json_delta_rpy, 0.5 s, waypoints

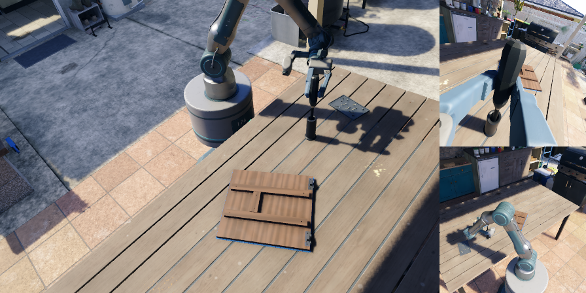R 515 27 992, 41 -85 -32, -90 -43 1, 29. Base. Camera 1053 -800 1770, -57 40 -72, 69 71 -15

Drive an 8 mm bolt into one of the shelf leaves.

{"arm": {"position": {"x": 2.4, "y": 47.1, "z": 60.5}, "rotation": {"roll": -0.5, "pitch": -0.5, "yaw": 0.1}, "grip": 0.00}}
